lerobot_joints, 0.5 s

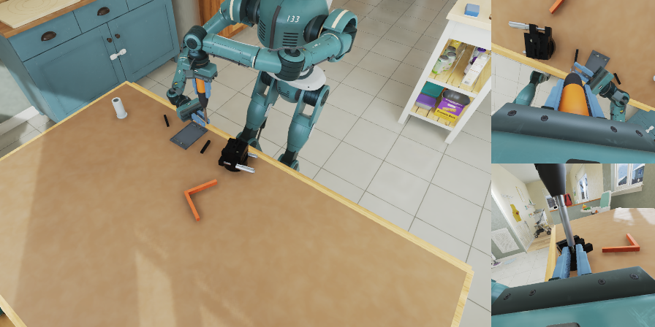R joints 30 42 -51 84 -32 50 -104, 476 -87 139, 17 98 -3, 99 -17 1, 13. L joints 96 -3 -83 67 -87 98 81, 479 -76 293, 0 0 -100, 20 -98 0, 35. Torso joints 405. Base. Camera 1122 616 1019, -50 -39 -77, -61 79 0
{"right_j1.pos": 30.4, "right_j2.pos": 42.3, "right_j3.pos": -51.2, "right_j4.pos": 83.6, "right_j5.pos": -31.6, "right_j6.pos": 50.2, "right_j7.pos": -104.3, "right_grip.pos": 12, "left_j1.pos": 96.3, "left_j2.pos": -2.5, "left_j3.pos": -83.2, "left_j4.pos": 66.7, "left_j5.pos": -86.8, "left_j6.pos": 98.4, "left_j7.pos": 81.1, "left_grip.pos": 32, "t1.pos": 405.0, "forward.pos": 0.0, "left.pos": 0.0, "turn_left.pos": 0.0}

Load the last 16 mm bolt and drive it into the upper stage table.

{"right_j1.pos": 28.5, "right_j2.pos": 46.0, "right_j3.pos": -48.8, "right_j4.pos": 83.7, "right_j5.pos": -29.8, "right_j6.pos": 53.9, "right_j7.pos": -105.4, "right_grip.pos": 12, "left_j1.pos": 96.4, "left_j2.pos": -1.9, "left_j3.pos": -83.0, "left_j4.pos": 67.5, "left_j5.pos": -86.7, "left_j6.pos": 98.6, "left_j7.pos": 79.4, "left_grip.pos": 23, "t1.pos": 405.2, "forward.pos": 0.0, "left.pos": -0.1, "turn_left.pos": 0.0}
